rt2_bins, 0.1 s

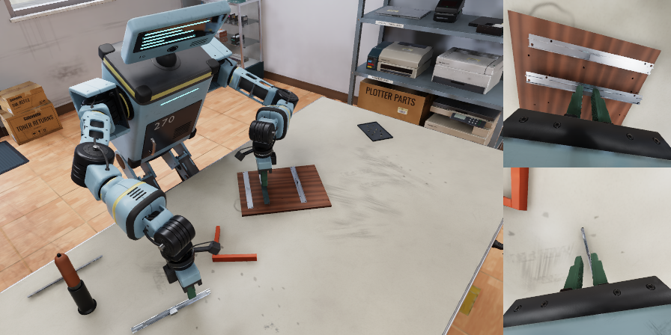R 657 -405 50, 0 1 -100, 96 -29 0, 16. L 494 77 38, 0 1 -100, -74 67 1, 17. Base. Camera 1196 -687 851, -57 57 -59, 73 68 -5

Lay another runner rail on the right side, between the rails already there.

0 128 128 128 128 128 128 218 128 128 125 126 128 130 255 128 128 128
